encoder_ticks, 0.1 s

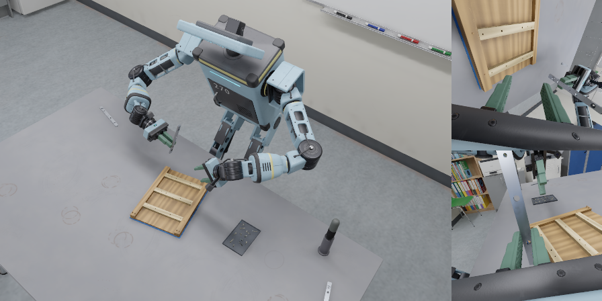R joints 68 45 -56 105 -57 44 -74, 465 -52 917, 0 97 -24, 100 2 7, 15. L joints 96 54 -76 96 -60 59 25, 525 169 923, 0 -76 -65, -5 -65 76, 48. Torso joints 409. Base. Camera 1437 896 2212, -59 -40 -70, -61 79 7
2822,2557,1406,3242,1403,2554,1208,15,3141,2663,1184,3138,1367,2723,2334,48,409,0,0,2048

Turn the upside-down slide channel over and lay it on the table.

2751,2500,1452,3234,1475,2530,1149,1,3078,2689,1237,3165,1444,2689,2082,48,408,0,0,2048
